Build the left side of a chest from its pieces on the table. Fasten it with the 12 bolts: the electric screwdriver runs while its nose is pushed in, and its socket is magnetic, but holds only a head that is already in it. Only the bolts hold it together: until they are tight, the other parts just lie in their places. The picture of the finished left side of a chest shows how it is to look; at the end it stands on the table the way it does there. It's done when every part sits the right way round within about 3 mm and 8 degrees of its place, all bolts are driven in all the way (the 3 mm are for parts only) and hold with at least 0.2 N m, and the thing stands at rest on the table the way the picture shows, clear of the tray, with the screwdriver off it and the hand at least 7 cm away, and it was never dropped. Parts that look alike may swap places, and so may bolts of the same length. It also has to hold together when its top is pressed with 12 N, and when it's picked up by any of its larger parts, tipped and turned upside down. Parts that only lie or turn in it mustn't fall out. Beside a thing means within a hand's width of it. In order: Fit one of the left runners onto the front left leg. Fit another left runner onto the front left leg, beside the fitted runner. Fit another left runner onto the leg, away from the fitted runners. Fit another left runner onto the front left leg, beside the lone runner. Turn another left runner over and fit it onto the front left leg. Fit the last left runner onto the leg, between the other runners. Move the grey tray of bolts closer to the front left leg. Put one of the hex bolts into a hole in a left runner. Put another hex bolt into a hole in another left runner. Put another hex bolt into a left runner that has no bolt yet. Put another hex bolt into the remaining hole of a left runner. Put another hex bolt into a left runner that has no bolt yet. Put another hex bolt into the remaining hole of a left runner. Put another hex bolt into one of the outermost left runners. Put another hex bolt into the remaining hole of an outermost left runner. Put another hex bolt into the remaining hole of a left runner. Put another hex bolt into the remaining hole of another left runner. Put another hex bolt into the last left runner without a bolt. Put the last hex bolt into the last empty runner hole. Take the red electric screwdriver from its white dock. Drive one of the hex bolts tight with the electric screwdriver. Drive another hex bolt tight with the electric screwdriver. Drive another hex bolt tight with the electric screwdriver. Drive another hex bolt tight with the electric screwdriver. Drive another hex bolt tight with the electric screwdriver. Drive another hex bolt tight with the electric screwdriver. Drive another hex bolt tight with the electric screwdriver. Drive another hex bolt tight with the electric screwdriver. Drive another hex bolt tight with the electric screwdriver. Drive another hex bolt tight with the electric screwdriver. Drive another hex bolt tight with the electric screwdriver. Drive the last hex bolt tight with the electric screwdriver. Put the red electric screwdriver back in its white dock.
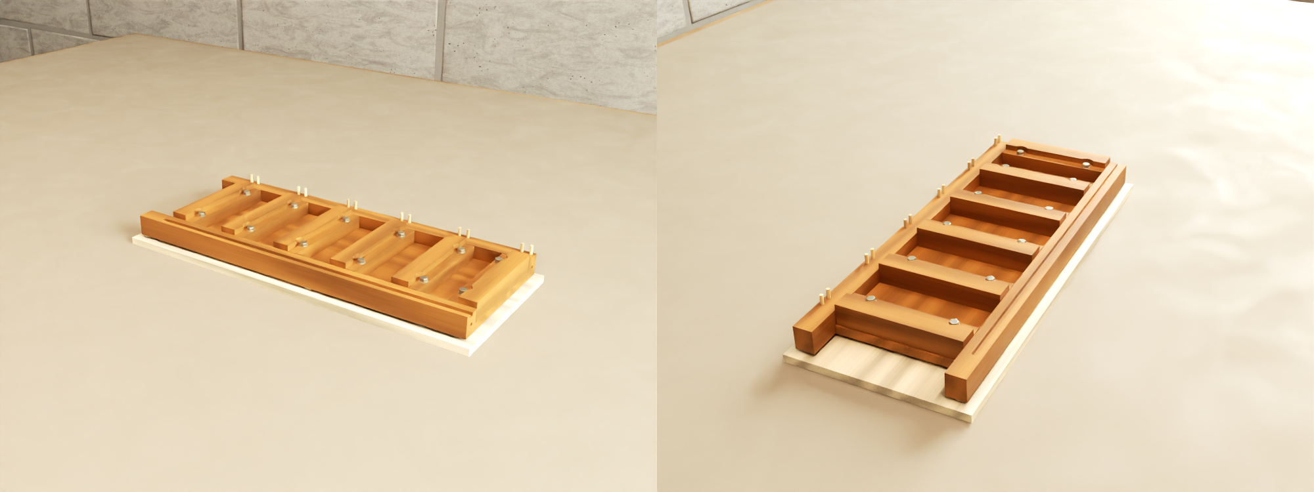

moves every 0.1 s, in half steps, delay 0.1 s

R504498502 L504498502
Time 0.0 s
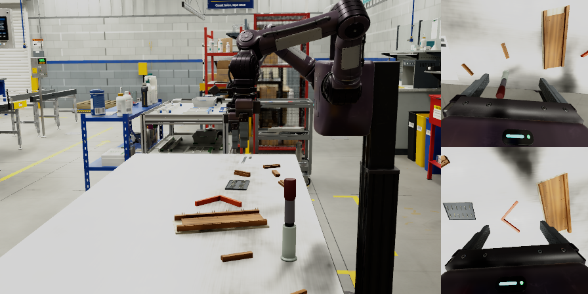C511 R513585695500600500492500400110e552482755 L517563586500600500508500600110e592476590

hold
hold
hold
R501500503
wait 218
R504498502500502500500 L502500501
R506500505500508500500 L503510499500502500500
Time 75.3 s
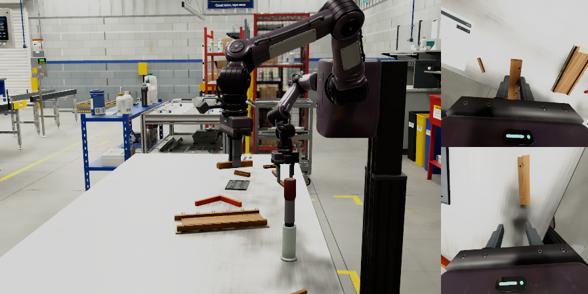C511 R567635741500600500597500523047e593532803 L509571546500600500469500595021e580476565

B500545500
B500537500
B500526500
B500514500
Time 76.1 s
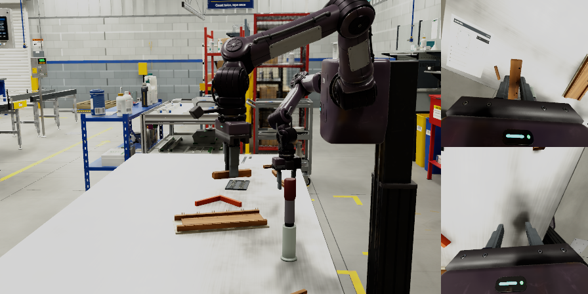C511 R566635718500600500598500522047e592532779 L506570523500600500469500595021e579476541

hold
hold
hold
hold
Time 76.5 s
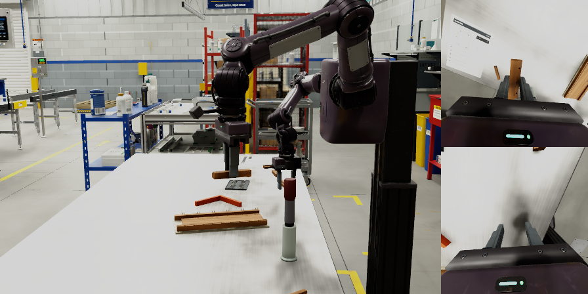C511 R566635717500600500597500522047e591532779 L506571522500600500469500595021e578476541

hold
R502500501
hold
hold
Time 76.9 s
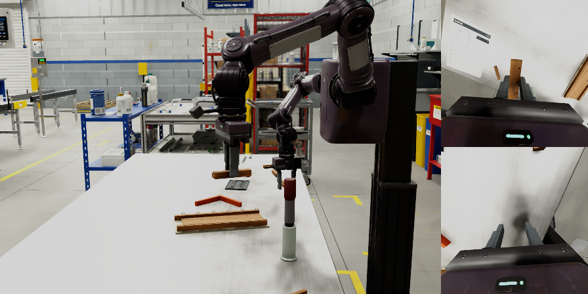C511 R566635718500600500597500522047e591532779 L506570523500600500469500595021e578476541

hold
hold
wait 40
L504498500
L508500493
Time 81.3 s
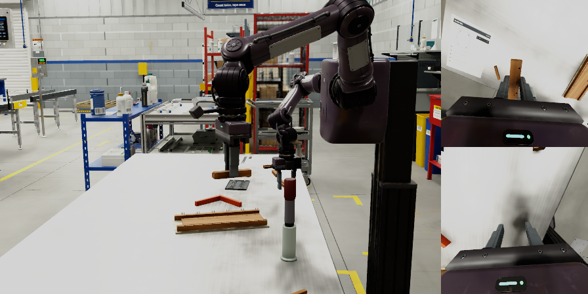C511 R566635718500600500597500522047e591532779 L506570523500600500469500595021e578476541

L514504485500498500500
L522508473
L532514462500498500500e516514481
L541524458
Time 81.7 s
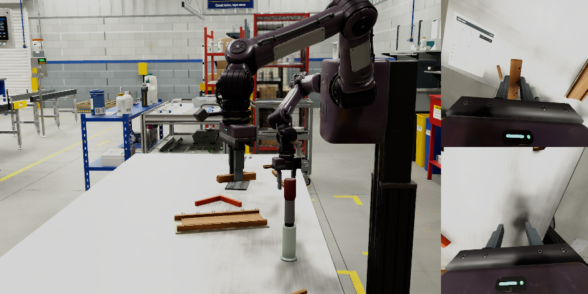C511 R566635718500600500597500522047e591532779 L510572518500600500468500595021e580477540

L545536458e526530470
L545546466e528540465
L543554476500502500500e529546463
L539562488498506499500e529554463
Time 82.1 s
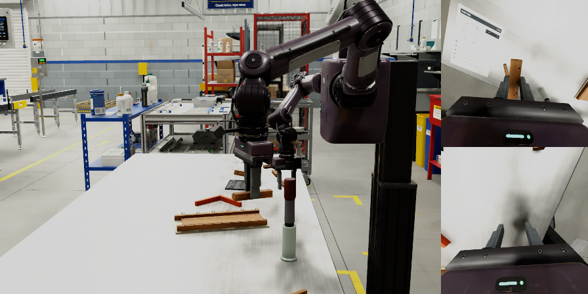C511 R566635717500600500597500522047e591532779 L518580510499600500467500595021e586484533

L533566501498508499500e526562464
L523566511500510500500e524568465
L517562520500512500500e518570469
L512560526500512500500e512568475
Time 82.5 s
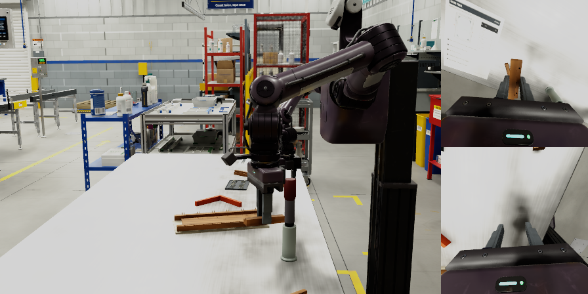C511 R566635717500600500598500522047e591532779 L525596509500600500474500597021e593497525

L507556530500514500500e508566479
L502552537500516500500e503564486
L497552543498518499500e496562489
L493554550498520499500e491560491
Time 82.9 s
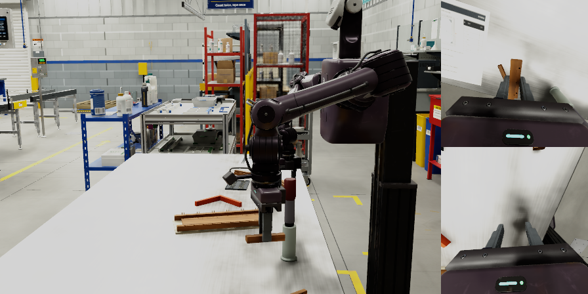C511 R566635717500600500597499522047e591532779 L526610516500600500485500599021e595511521

L489554559499524502500
L484556570500528500500
L478552578500534500500
L471546582500538500500e457552506
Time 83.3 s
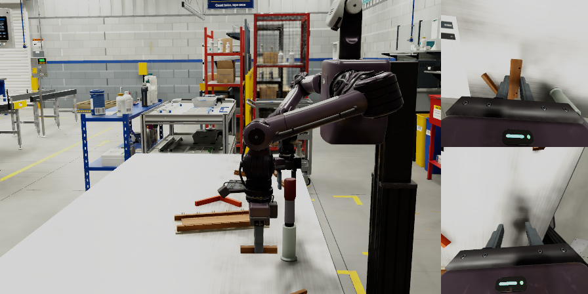C511 R566635717500600500598500522047e591533779 L522622530500600500506500600021e590523519

Re496496498 L469540587502542501500e446540511
L463532589501544503500e438532514
L462526593499552502500e430528519
L458514591497556501500e422516527
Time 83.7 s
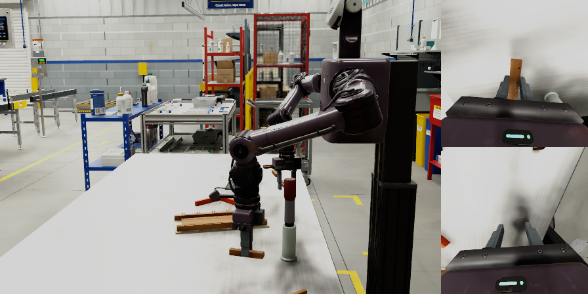C511 R566635717501600500597499522047e591533779 L517630546500600501531499595021e580533521

L460508578500552500500e426504528
L463504567500550500500e433496527
Re496498500 L462494555500548500500e439488528
L465488545500546500500e445482531
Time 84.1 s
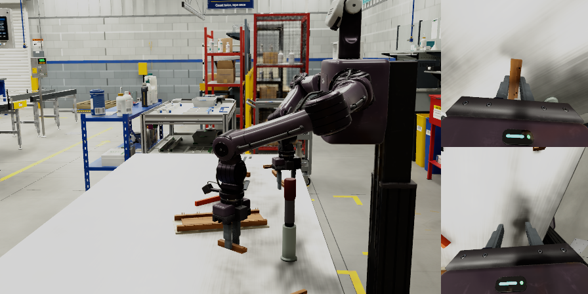C511 R566635718500600500597500522047e592533779 L507633564500600500567500574021e564534528

Re496496500 L466484537502544501500e450476529
L466482528502540501500e456474527
L467478517500536500500e464474525
L470476512499532502500e468474524
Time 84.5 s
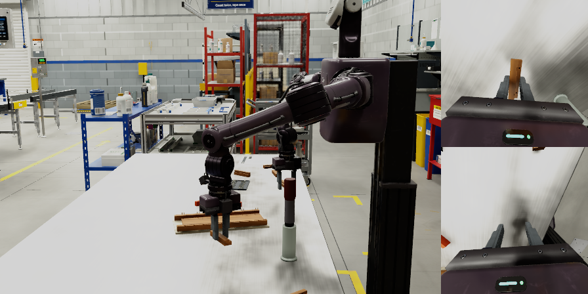C511 R566635718500600500597499522047e591532779 L498629573500600501590500544021e554529534

Re498502499 L475478506499528502500
L478480500500524500500e478478518
Re502506501 L483482498500518500500
L484482501499514502500e484476514
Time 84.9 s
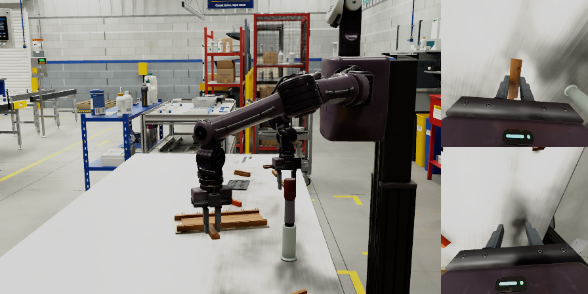C511 R566634718500600500597500522047e591531779 L492624574500600500597500524021e549525537

R504500502e500508500 L494492499500510500500
L494490499e492490507
Re498504499
L502496501500500500500e495494506
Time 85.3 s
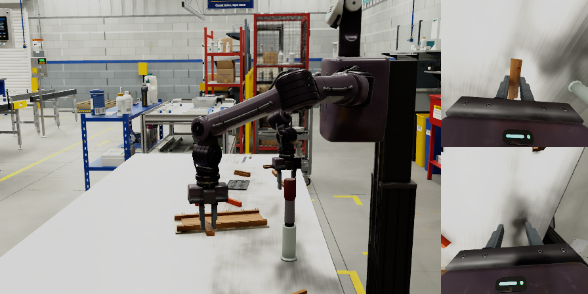C511 R566634718500600500598500522047e591531779 L490623573499600500598500518021e548522539

hold
hold
hold
hold
hold
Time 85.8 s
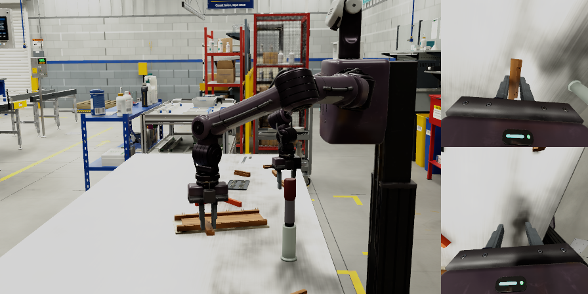C511 R566635718500600500598500522047e591532779 L490623574500600500598500518021e547521539

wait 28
L500498504
L498498513
L494498526
L488496543502500501500
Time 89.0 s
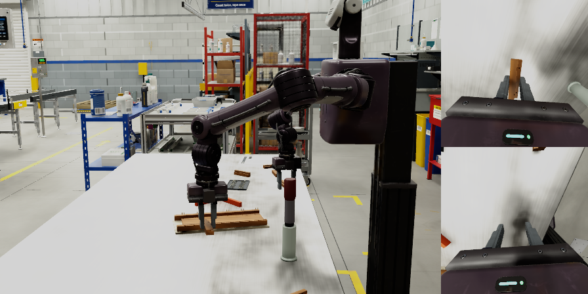C511 R566635718500600500598500522047e591532779 L490623575500600500598500518021e547521540

L482496560
L476496573504500502500
L473500583
L473502587504500502500
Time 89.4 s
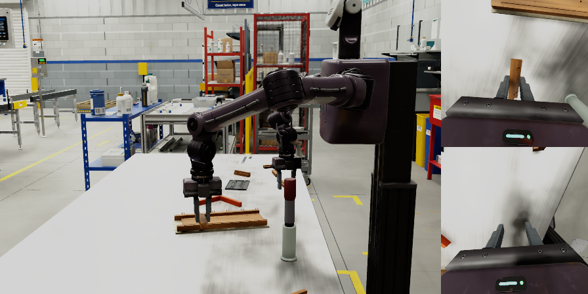C511 R566635718500600500598500522047e591532779 L485623590499600502598500519021e540522547

L472506589504500502500e457506566
L470508588504500500500
L469506587504500500500
L471506586504500502500
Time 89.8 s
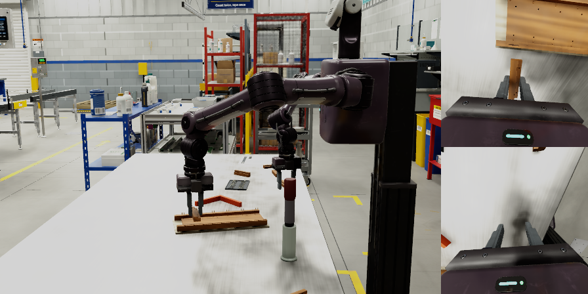C511 R566635718500600500597500522047e591532779 L478624610500600505598500519021e531524561

L472510584504500502500
L473516583504500502500
L477522574504500502500
L484522561504500502500
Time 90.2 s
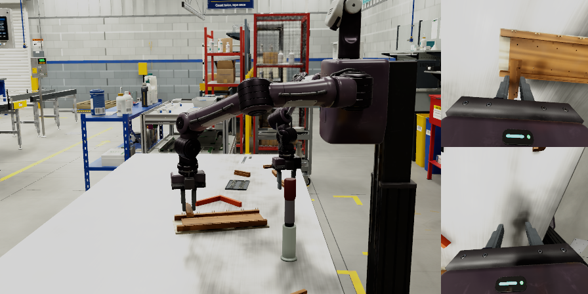C511 R566635718500600500597500522047e591532779 L472628629499600507598499519021e525528577

L487522545
L492520530
L497516516502500501500
L500512504
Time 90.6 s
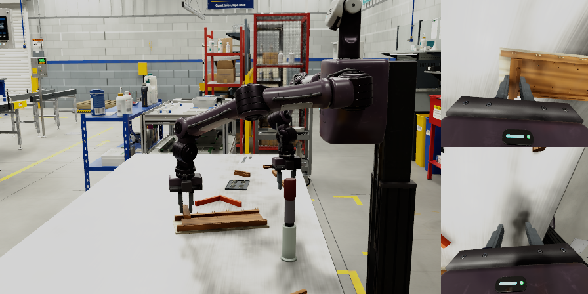C511 R566635718500600500598500522047e591532779 L469633638499600509598500519021e524533589

L501506498
hold
hold
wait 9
L504502497
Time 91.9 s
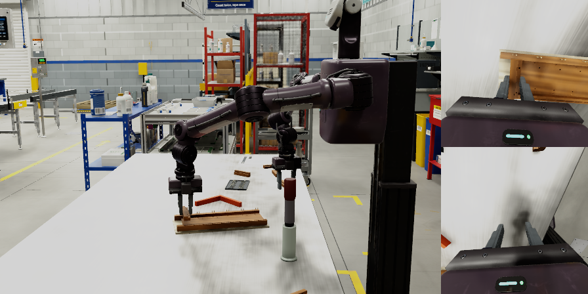C511 R566635718500600500598500522047e591532779 L468634639499600509598500519021e524534591

L502506496502500501500
L502508496
L504508497502502501500
L504508497
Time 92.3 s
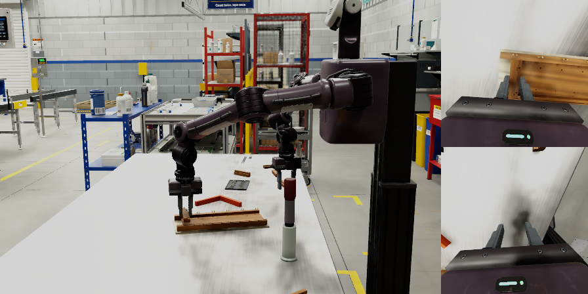C511 R566635718500600500598500522047e591532779 L468636638498600510598500518021e524535590

L504506497
L504504497
L503502495
L503500495498500499500
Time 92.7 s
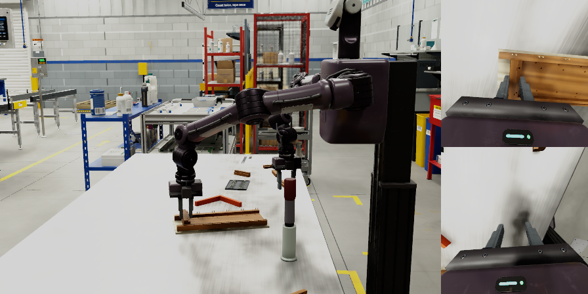C511 R566635718500600500597500522047e591532779 L469637638498599510598500518021e524536590

L503500495494500499500
L504502495491500500500
L504504495492500498500
L504504497494500499500
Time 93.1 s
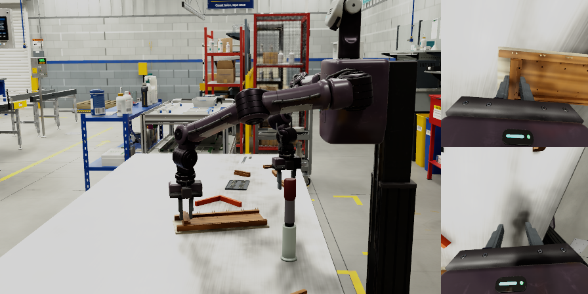C511 R566635718500600500597500522047e591532779 L469638637499600505598500518021e524537593

L504504497494500499500
L503506499
L503508499
L503508499
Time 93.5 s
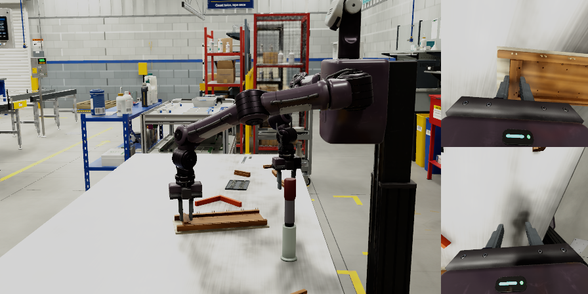C511 R566635718500600500598500522047e591532779 L469639638500600502598500518021e524538597

L504506497
L504506497
hold
L504506497500500500500
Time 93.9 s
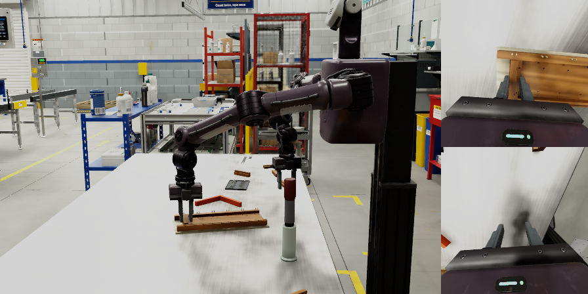C511 R566635718500600500598500522047e591532779 L469640638500600502598500518021e524538598

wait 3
L504504497500500500514
L504502497500500500510
L504500497
hold
